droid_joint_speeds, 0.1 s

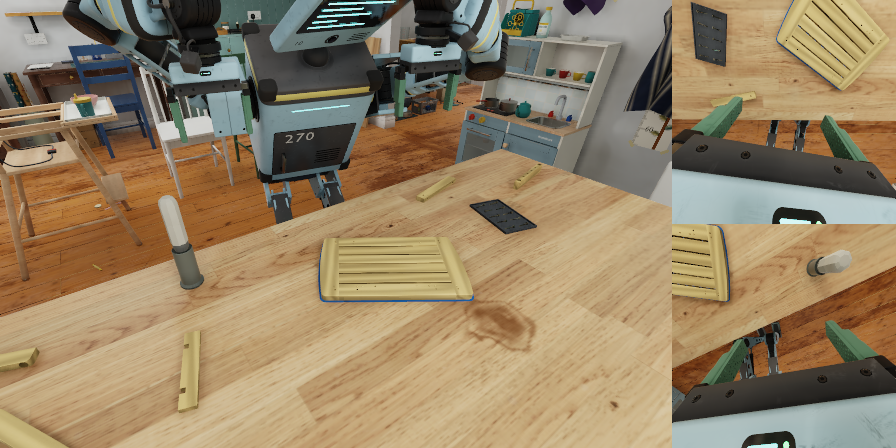R joints 15 135 40 105 133 -89 39, 447 -296 289, 1 0 -100, 0 -100 0, 110. L joints 145 27 -73 90 -71 115 -110, 494 130 302, 0 0 -100, 0 -100 0, 110. Torso joints 280. Base. Camera 1146 -312 506, -79 29 -55, 35 94 -1

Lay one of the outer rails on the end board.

[-0.01, 0.02, 0.00, -0.01, 0.00, 0.00, 0.00, 0.00, -0.01, 0.01, 0.00, -0.01, -0.01, 0.00, -0.01, 0.00, 0.000, 0.039, -0.171, 0.17]
